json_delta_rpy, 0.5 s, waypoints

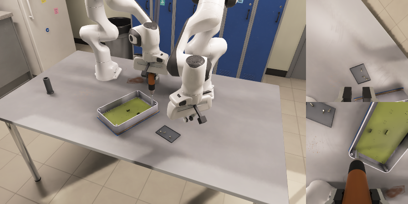R 328 125 243, 0 1 -100, 0 -100 -1, 36. L 571 399 219, 0 0 -100, 71 -71 0, 16. Camera 1345 541 880, -75 -30 -59, -37 93 -1

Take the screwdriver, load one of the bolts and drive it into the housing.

{"right": {"position": {"x": -0.4, "y": -0.2, "z": -2.3}, "rotation": {"roll": -0.2, "pitch": 0.3, "yaw": 0.0}, "grip": 0.00}, "left": {"position": {"x": 0.0, "y": 0.1, "z": 0.0}}}
